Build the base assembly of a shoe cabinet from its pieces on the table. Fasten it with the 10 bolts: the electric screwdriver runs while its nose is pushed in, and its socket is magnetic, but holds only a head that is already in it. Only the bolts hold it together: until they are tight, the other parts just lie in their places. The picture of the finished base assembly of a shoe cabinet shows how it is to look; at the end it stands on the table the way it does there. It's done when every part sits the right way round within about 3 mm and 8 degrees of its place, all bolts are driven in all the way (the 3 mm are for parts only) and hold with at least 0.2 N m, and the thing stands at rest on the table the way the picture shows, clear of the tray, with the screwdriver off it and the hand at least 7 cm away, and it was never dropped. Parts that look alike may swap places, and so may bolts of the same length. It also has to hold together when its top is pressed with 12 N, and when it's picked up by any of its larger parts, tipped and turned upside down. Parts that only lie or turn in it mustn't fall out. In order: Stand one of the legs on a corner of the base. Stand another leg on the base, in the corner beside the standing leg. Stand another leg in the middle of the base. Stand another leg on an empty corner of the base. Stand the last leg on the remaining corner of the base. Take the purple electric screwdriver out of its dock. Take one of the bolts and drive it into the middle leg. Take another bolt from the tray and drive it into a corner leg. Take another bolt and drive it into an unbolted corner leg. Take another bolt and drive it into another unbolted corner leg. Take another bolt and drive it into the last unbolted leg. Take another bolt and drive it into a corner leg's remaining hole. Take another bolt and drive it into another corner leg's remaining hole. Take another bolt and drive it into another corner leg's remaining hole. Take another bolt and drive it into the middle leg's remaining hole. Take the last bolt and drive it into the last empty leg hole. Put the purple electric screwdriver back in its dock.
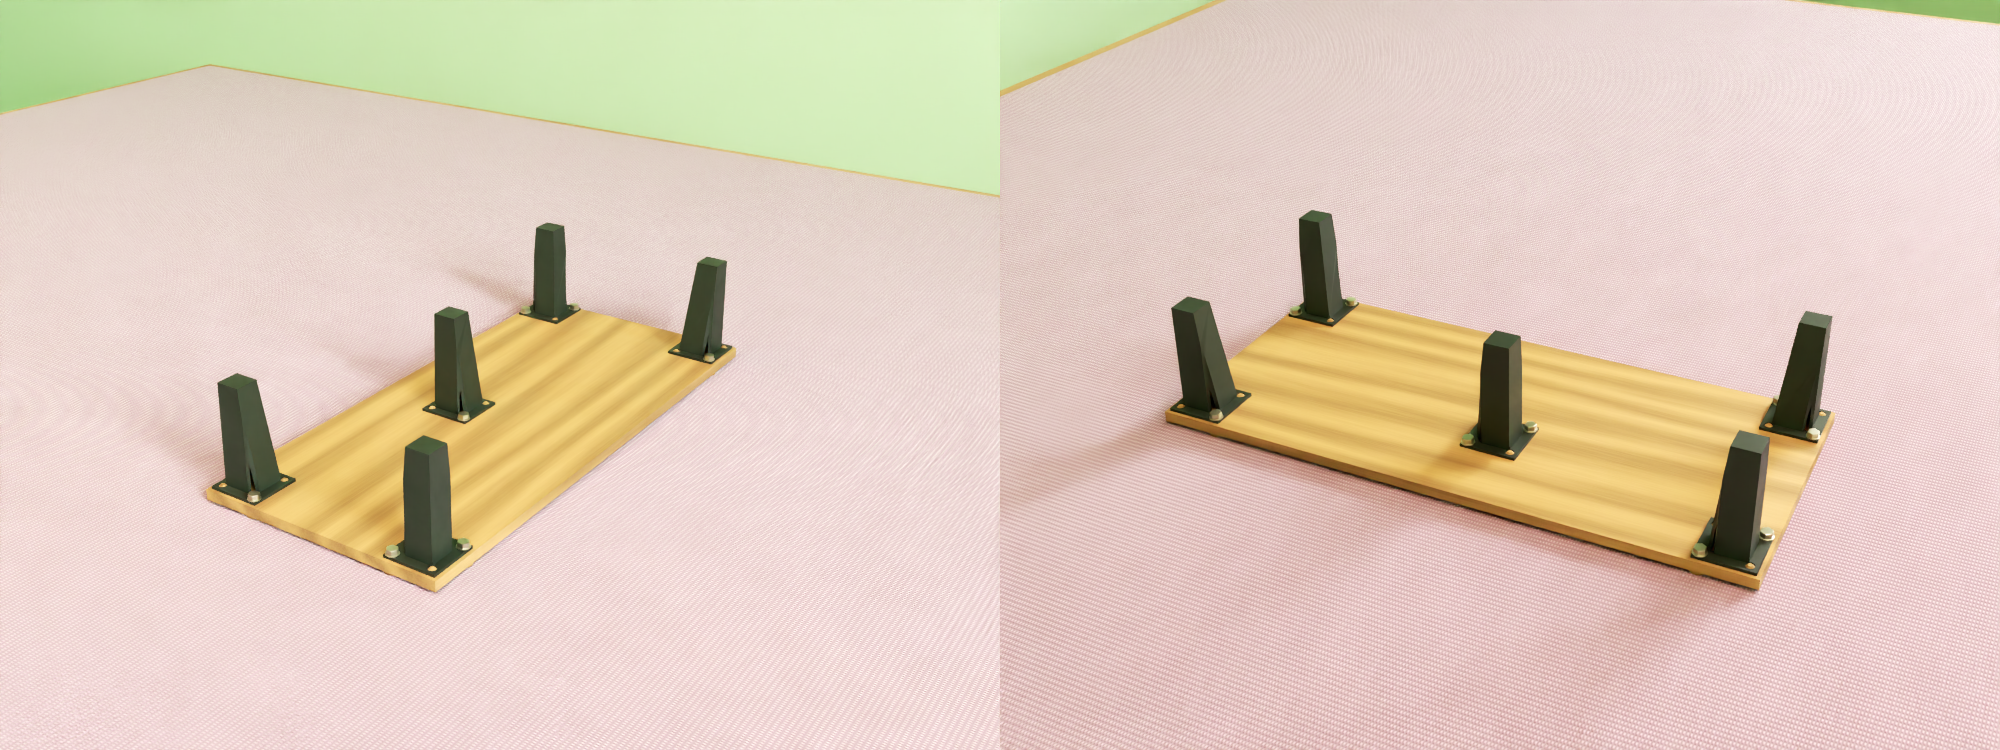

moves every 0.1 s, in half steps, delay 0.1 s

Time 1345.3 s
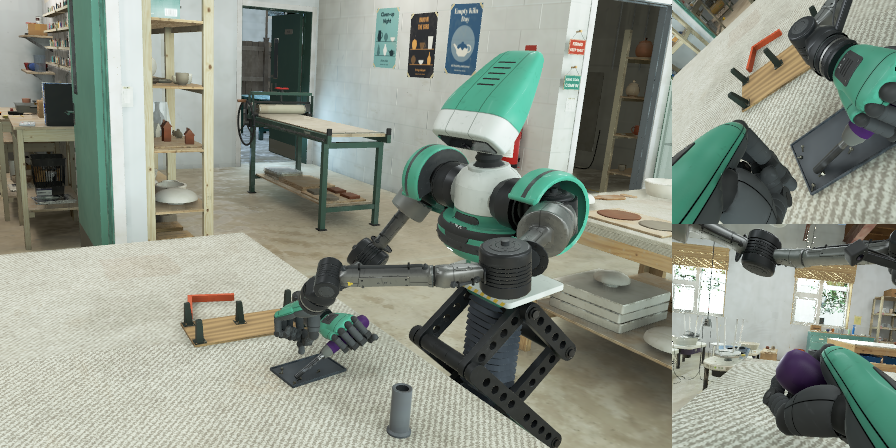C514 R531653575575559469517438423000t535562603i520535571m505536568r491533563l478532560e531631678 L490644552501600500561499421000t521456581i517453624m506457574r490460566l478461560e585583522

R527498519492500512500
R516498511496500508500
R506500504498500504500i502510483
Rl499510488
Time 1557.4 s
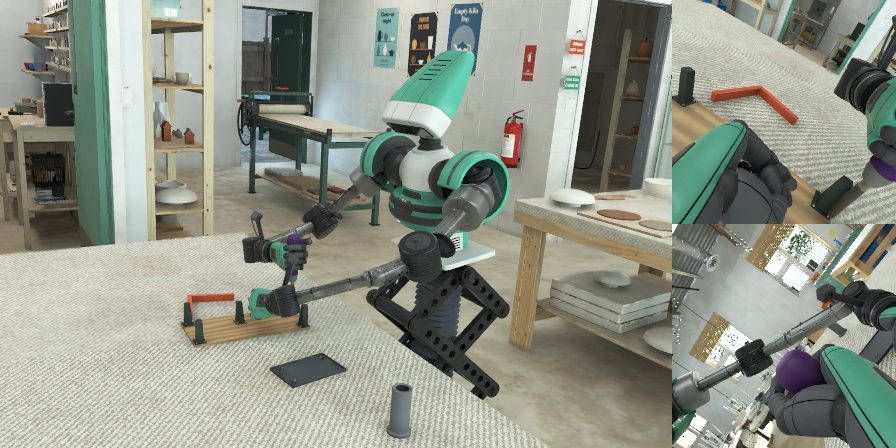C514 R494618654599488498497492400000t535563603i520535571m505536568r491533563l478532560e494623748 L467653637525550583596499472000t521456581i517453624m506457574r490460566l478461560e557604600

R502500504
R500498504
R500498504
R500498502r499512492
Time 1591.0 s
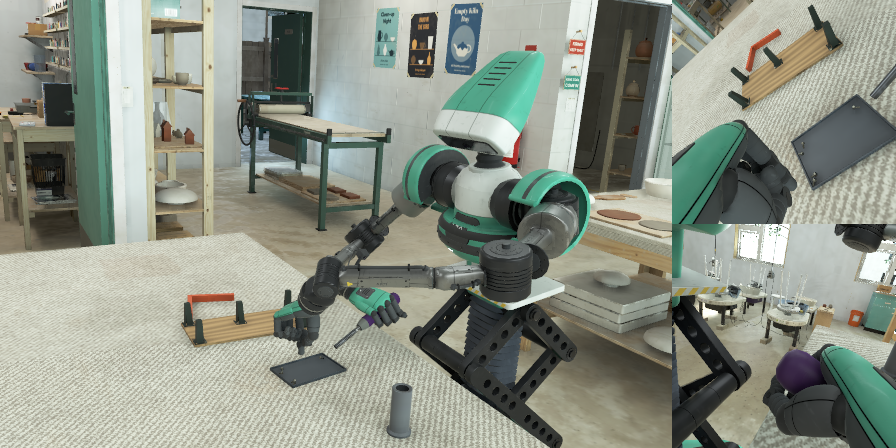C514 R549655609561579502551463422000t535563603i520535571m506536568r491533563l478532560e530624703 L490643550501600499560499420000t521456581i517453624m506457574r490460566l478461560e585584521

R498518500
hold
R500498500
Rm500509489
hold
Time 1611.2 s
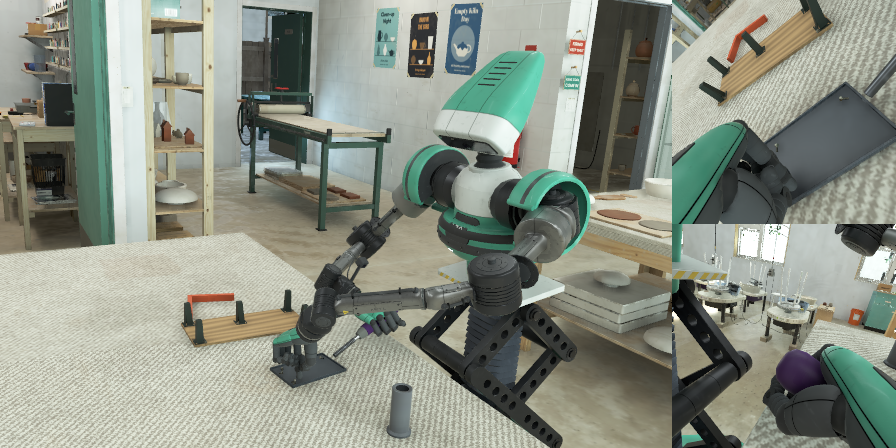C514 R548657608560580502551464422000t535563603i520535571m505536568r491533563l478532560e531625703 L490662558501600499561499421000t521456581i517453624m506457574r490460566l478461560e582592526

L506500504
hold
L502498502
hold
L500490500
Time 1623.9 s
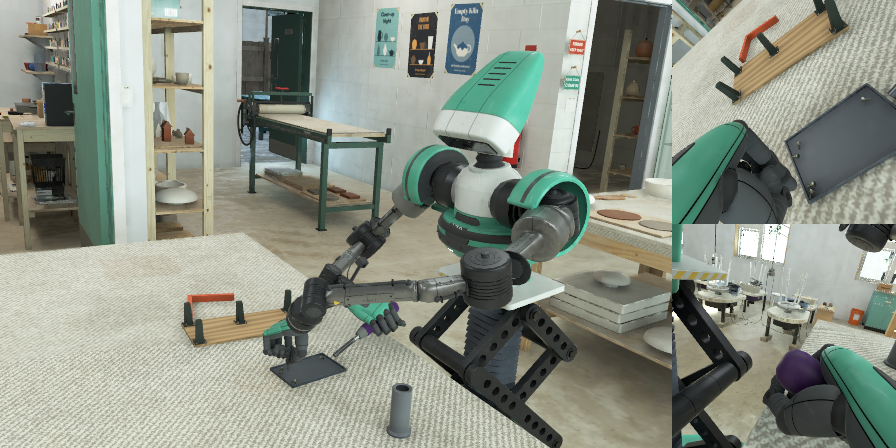C514 R548657608560580502551464422000t535563603i520535571m506536568r491533563l478531559e530625703 L484657555501600500561499421000t521456581i517453624m506457574r490460566l478461560e578591529

L500516500e498500502
L502506500
hold
hold
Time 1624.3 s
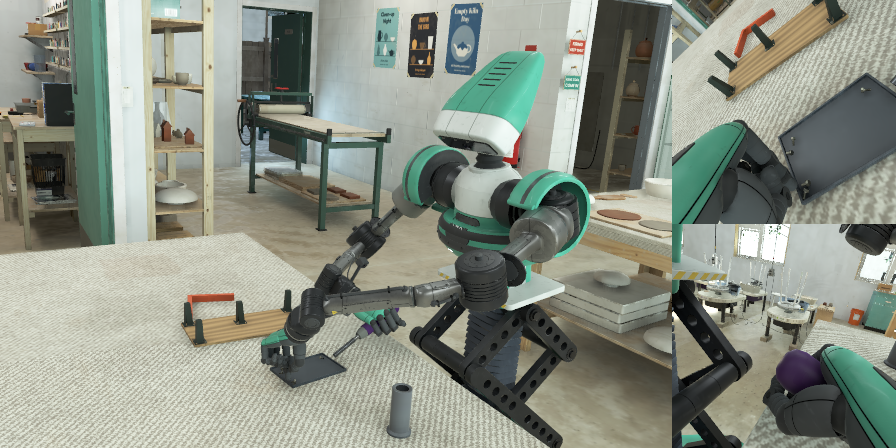C514 R548657608560580502551464422000t535563603i520535571m506536568r491533563l478531559e530625703 L484661555501600499561499421000t521456581i517453624m506457574r490460566l478461560e577592530

hold
Rl500511489
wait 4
L500500498
Rm500509489 L502502498
L502502498
hold
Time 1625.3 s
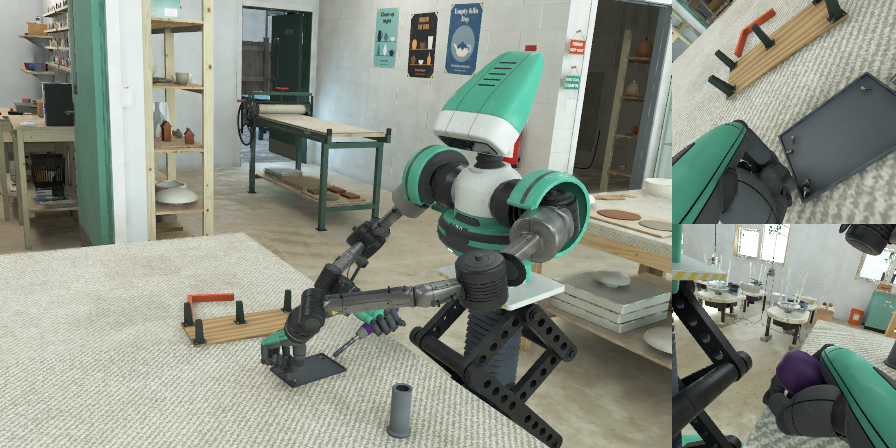C514 R548657608560580502551464422000t535563603i520535571m505536568r491533563l478532559e530625703 L484661555501600499561499421000t521456581i517453624m506457574r490460566l478461560e577592530

L500500500
Rm501509489
L502502502
Rr500512493
L502502500
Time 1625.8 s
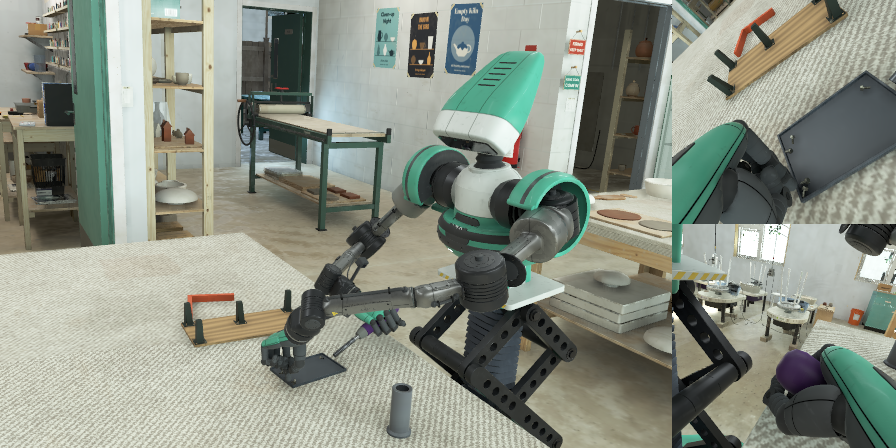C514 R548657608560580502551464422000t535563603i520535571m505536568r491533563l478532559e530625703 L484662555501600499561499421000t521456581i517453624m506457574r490460566l478461560e577593530

L500498500
Li500498501
Rr499511492
Rl500511490 Li500499500
Rr498511492
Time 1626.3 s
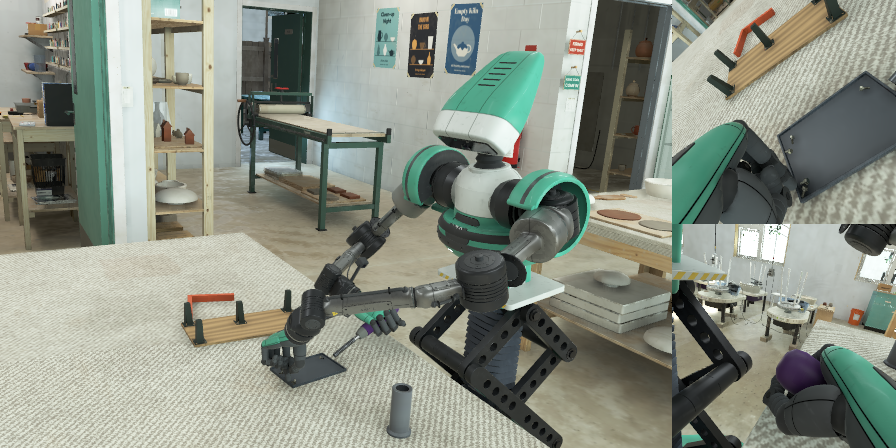C514 R548657608560580502551464422000t535563603i520535571m505536568r491533563l478532560e530625703 L484662555501600499562499421000t521456581i517452624m506457574r490460566l478461560e577593530

Li500501500
Li500500501
Li499498501
Li500499500
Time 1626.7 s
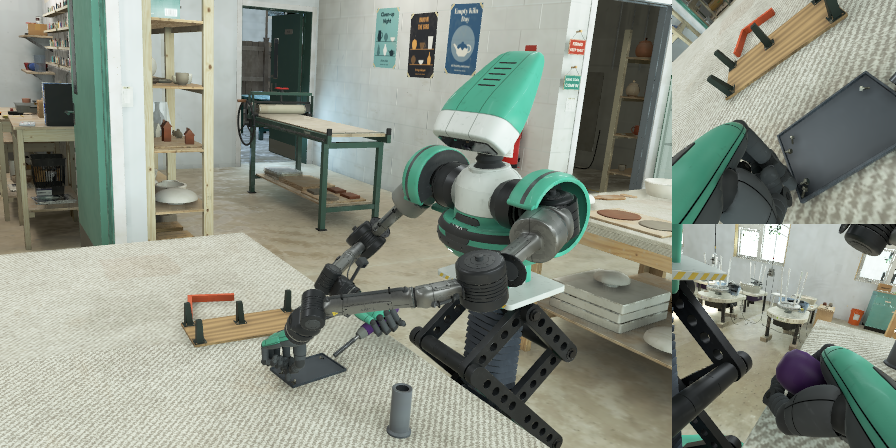C514 R548657608560580502551464422000t535563603i520535571m505536568r491533563l478532560e530625703 L484662555501600499561499421000t521456581i517452625m506457574r490460566l478461560e577593530

hold
hold
Rl499510489 Li500501500
hold
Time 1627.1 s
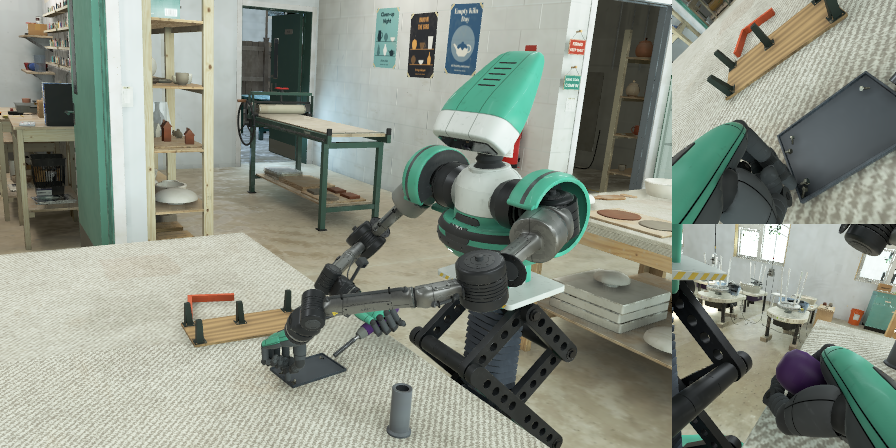C514 R548657608560580502551464422000t535563603i520535571m505536568r491533563l478532560e530625703 L484662555501600499561499421000t521456581i517452624m506457574r490460566l478461560e577593530

Rm501509489
hold
Li500499500
hold
hold
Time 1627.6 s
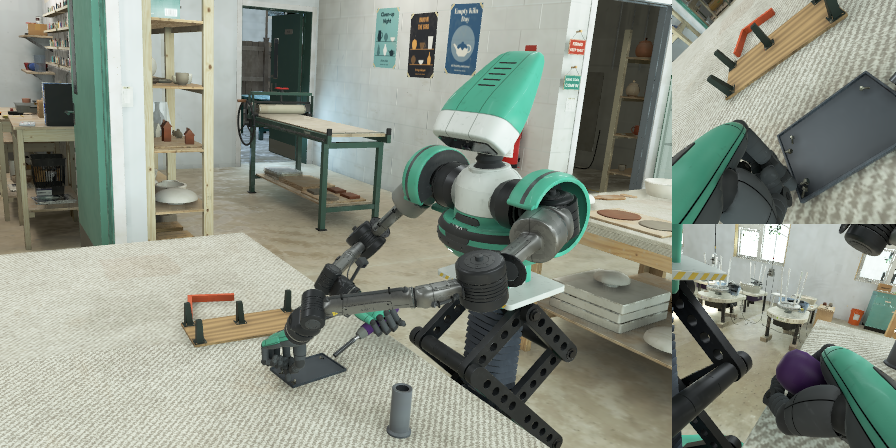C514 R548657608560580502551464422000t535563603i520535571m505536568r491533563l478532560e530625703 L484662555501600499561499421000t521456581i517453624m506457574r490460566l478461560e577593530

Li500498501
Li500498501
hold
Li499499500
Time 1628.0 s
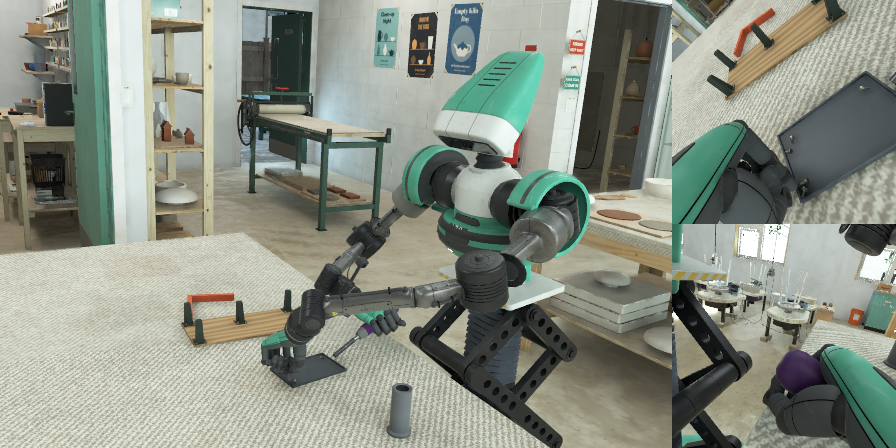C514 R548657608560580502551464422000t535563603i520535571m505536568r491533563l478532560e530625703 L484662555501600499561499421000t521456581i518453624m506457574r490460566l478461560e577593530

hold
L502494500
Li500501500
L500502500i500501500
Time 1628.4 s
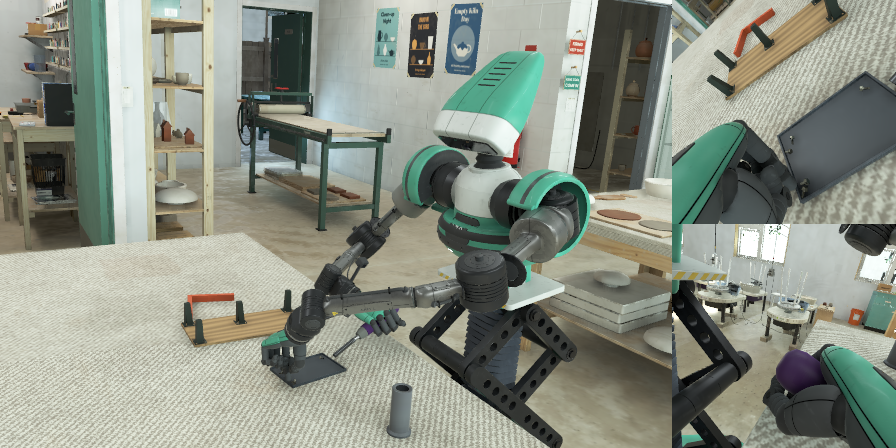C514 R548657608560580502551464422000t535563603i520535571m505536568r491533563l478532560e530625703 L484661555501600499561499421000t521456581i517452624m506457574r490460566l478461560e577592530

Li500500501
Rl500510488
L500494500
hold
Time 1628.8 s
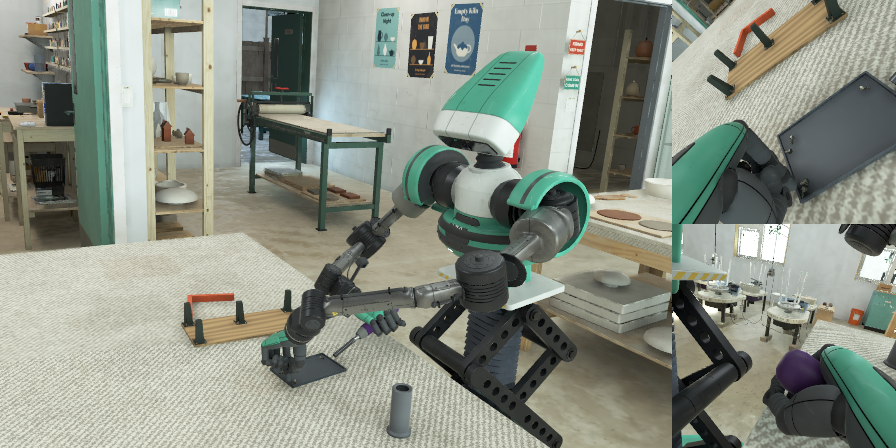C514 R548657608560580502551464422000t535563603i520535571m505536568r491533563l478532560e530625703 L484662555501600499562499421000t521456581i517453624m506457574r490460566l478461560e577593530

Rm502509489 L500502500
L502504500
hold
L500494500
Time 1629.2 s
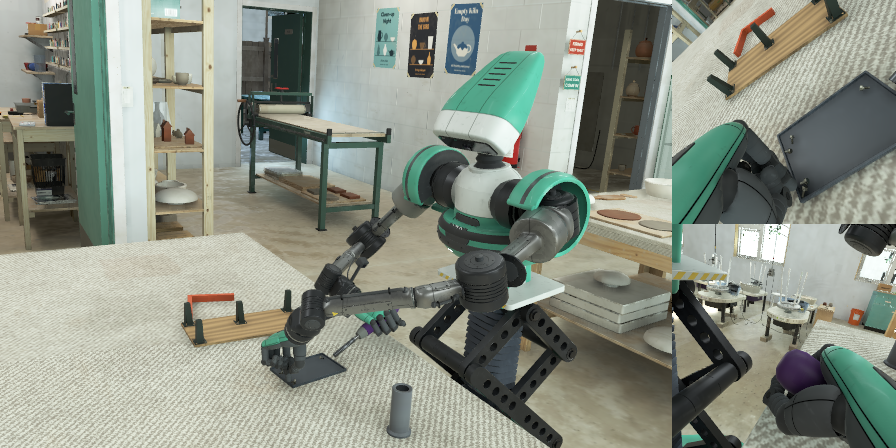C514 R548657608560580502551464422000t535563603i520535571m506536568r491533563l478531559e530625703 L484662555501600499561499421000t521456581i517453624m506457574r490460566l478461560e577593530

L500500500
hold
hold
Rm501509488l500511489 L500494500
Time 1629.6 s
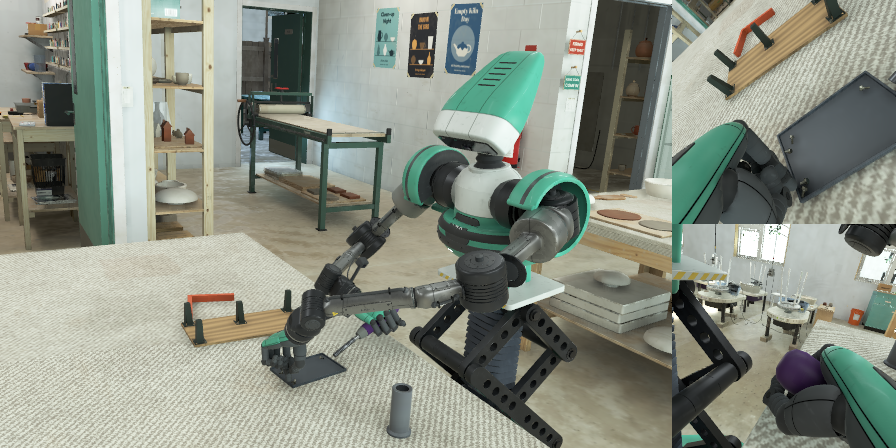C514 R548657608560580502551464422000t535563603i520535571m506536568r491533563l478531559e530625703 L484662555501600499562499421000t521456581i518453624m506457574r490460566l478461560e577593530

hold
L500500500
L502504500
hold
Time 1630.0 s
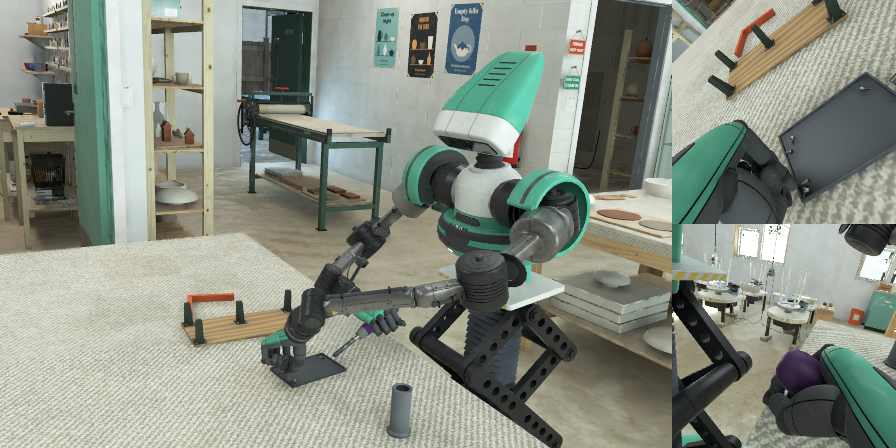C514 R548657608560580502551464422000t535563603i520535571m506536568r491533563l478532559e530625703 L484662555501600499562499421000t521456581i518453624m506457574r490460566l478461560e577593530

hold
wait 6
Rm500509489 L500494500
L500500500
hold
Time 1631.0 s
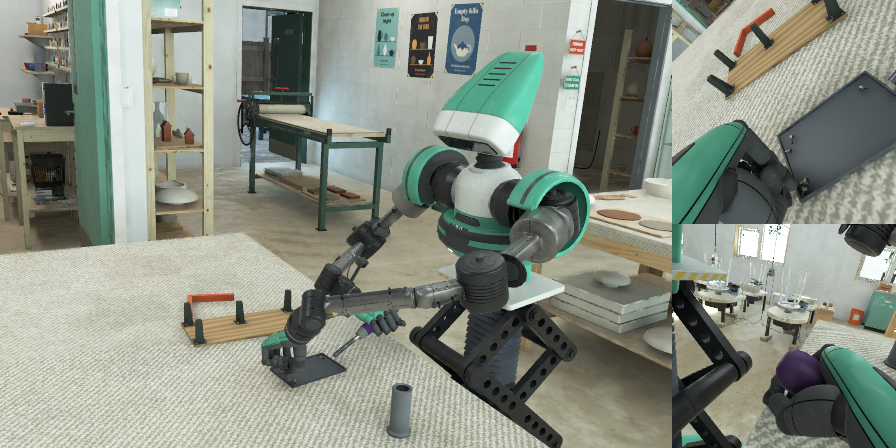C514 R548657608560580502551464422000t535563603i520535571m505536568r491533563l478532559e530625703 L484662555501600499561499421000t521456581i518453624m506457574r490460566l478461560e577593530

hold
Ri502510483l499511490 L500494502
hold
L500500500
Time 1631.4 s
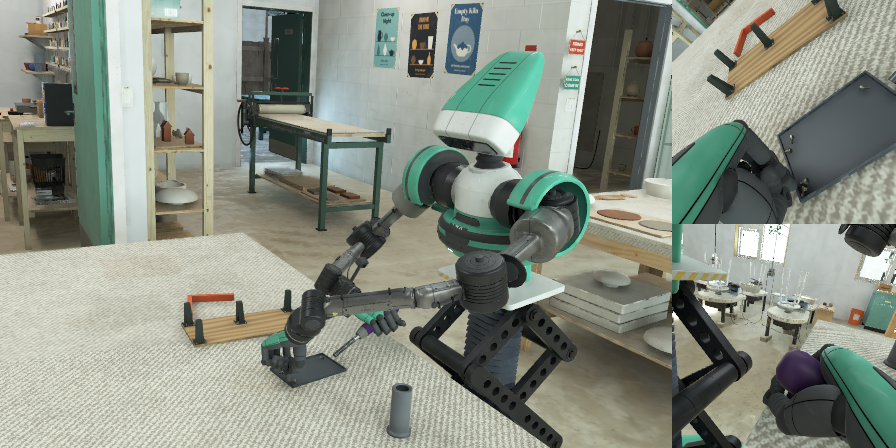C514 R548657608560580502551464422000t535563603i520535571m505536568r491533563l478532560e530625703 L484662555501600499562499421000t521456581i518453624m506457574r490460566l478461560e577593530

Rl500510489
Rm501509489
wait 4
Rr500511492
hold
hold
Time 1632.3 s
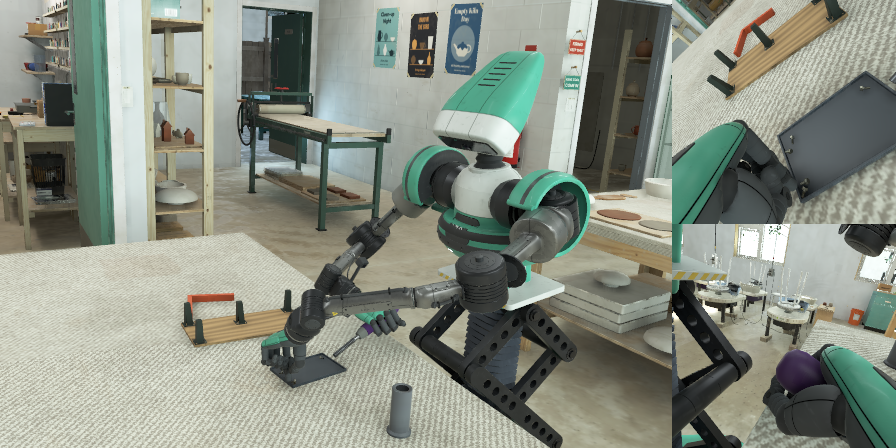C514 R548657608560580502551464422000t536563603i520535571m506536568r491533563l478532560e530625703 L484662555501600499561499421000t521456581i518453624m506457574r490460566l478461560e577593530

hold
Rr499511492
hold
hold
hold
Rr498511492
hold
Rm502509488
hold
hold
hold
Ri502510484
hold
hold
Rm501509489
Rl499510489
hold
hold
hold
hold
Rl500510489
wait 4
L502500500
Rm500509488r499512492 L506502502
L510502504
Ri501510484 L512496504
L512496506
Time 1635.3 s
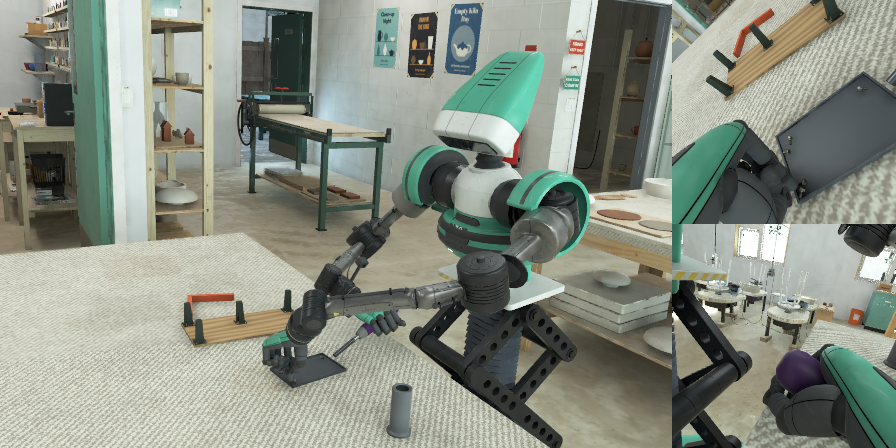C514 R548657608560580502551464422000t536563603i520535571m505536568r491533563l478532560e530625703 L485662555501600499561499421000t521456581i518453624m506457574r490460566l478461560e578593529

L510504508
L512506506
L512502506
Rm501509489 L514500506
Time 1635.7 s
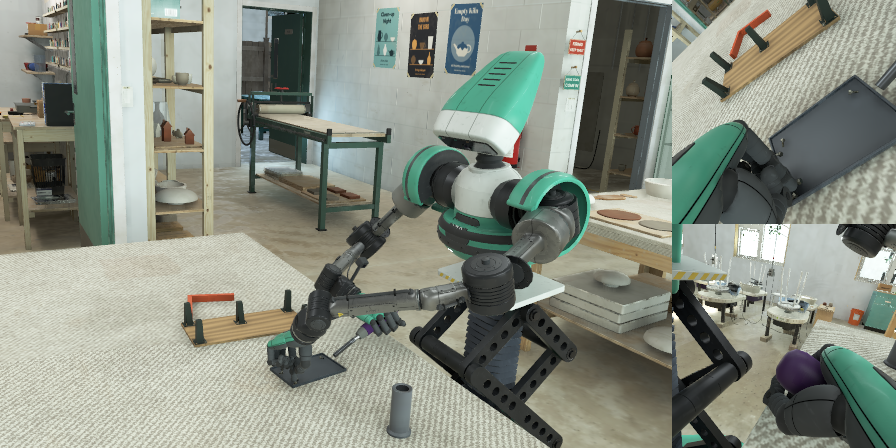C514 R548657608560580502551464422000t535563603i519535571m505536568r491533563l478532560e530625703 L487662556501600499562499421000t521456581i518453624m506457574r490460566l478461560e580593527

L514500506
L514500504
L510500506i499498501
Ri502510484 L506500504i499497501
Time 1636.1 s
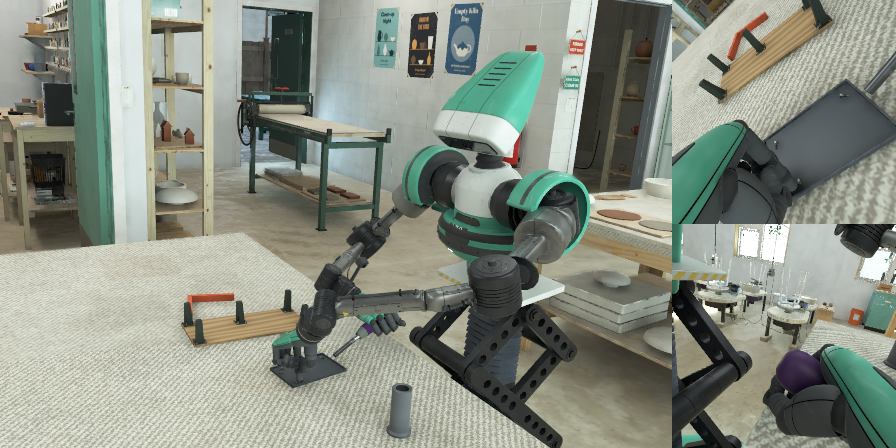C514 R548657608560580502551464422000t535563603i519535571m505536568r491533563l478532560e530625703 L490662557501600499562499421000t521456581i518453624m506457574r490460566l478461560e582593525

L506500504
hold
L504500502
L500498500
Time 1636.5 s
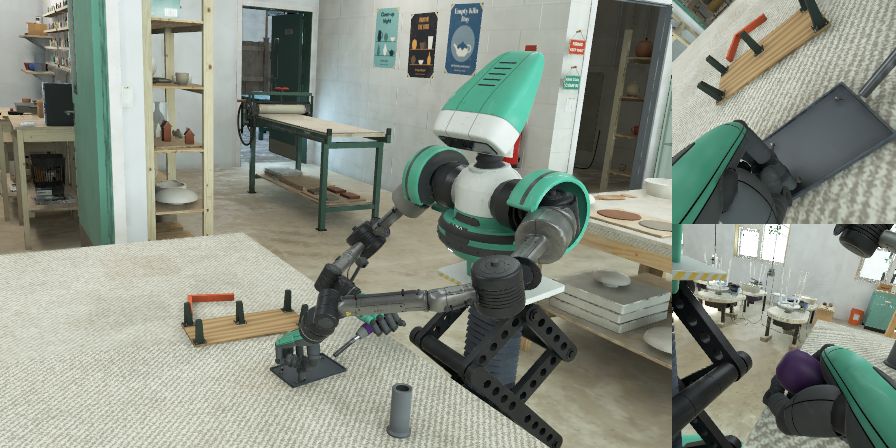C514 R548657608560580502551464422000t535563603i520535571m505536568r491533563l478532560e530625703 L491662558501600499562499421000t521456581i517452625m506457574r490460566l478461560e583593525

L498490498
Rm502509489 L496476496e498482496
L500454488i500501500
L503438482
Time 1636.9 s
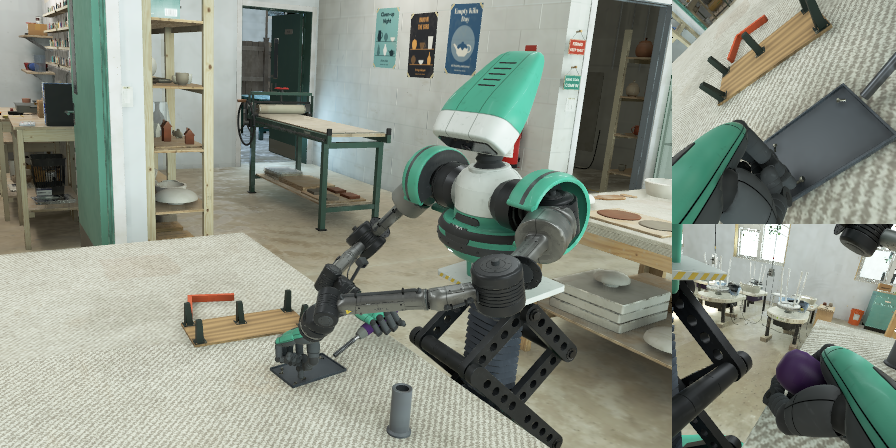C514 R548657608560580502551464422000t535563603i520535571m505536568r491533563l478532560e530625703 L491660557501600499562499421000t521456581i517451625m506457574r490460566l478461560e583592524

Rl501511489 L503430474
L501434474
L499452480
Rr499511492 L500472490
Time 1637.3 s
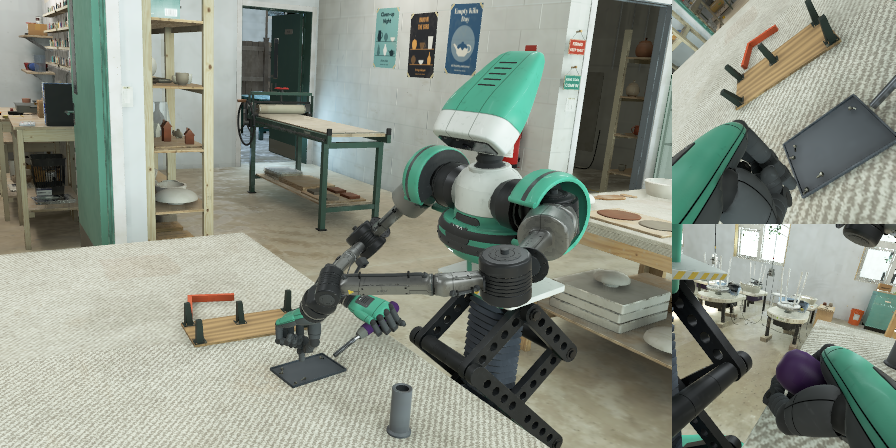C514 R548657608560580502551464422000t535563603i520535571m506536568r491533563l479532560e530625703 L491646552500600499562499421000t521456581i517452625m506457574r490460566l478461560e585585521

Rm501509488 L500488496
Rl499510488
hold
hold
